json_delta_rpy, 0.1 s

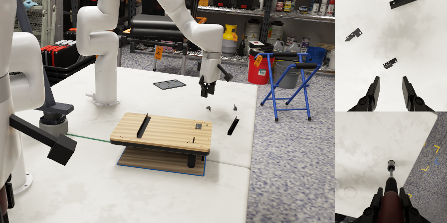R 372 -709 305, -1 1 -100, 34 -94 -1, 33. L 497 424 87, 0 -1 -100, -40 -91 0, 45. Camera 670 -1010 610, -22 89 -40, 96 26 5

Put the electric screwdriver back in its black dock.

{"right": {"position": {"x": 0.7, "y": -1.1, "z": -9.6}, "grip": 0.00}}
